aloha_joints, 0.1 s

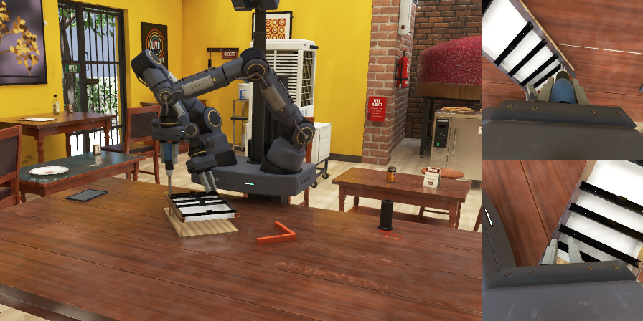R joints 14 39 29 142 56 -12 56, 296 -42 88, 14 48 -87, 96 -27 0, 20. L joints -36 55 21 78 -31 69 -112, 398 -152 200, -1 0 -100, 2 -100 0, 34. Torso joints 506. Base. Camera 1743 776 535, -88 -42 -20, -44 90 2
[-0.622, 0.954, 0.360, 1.366, -0.547, 1.206, -1.962, 0.31, 0.240, 0.673, 0.504, 2.484, 0.978, -0.211, 0.975, 0.18, 0.506, 0.000, 0.000, 0.000]

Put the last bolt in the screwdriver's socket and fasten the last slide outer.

[-0.622, 0.960, 0.358, 1.369, -0.550, 1.201, -1.961, 0.22, 0.241, 0.682, 0.504, 2.481, 0.975, -0.218, 0.976, 0.18, 0.505, 0.000, 0.000, 0.000]
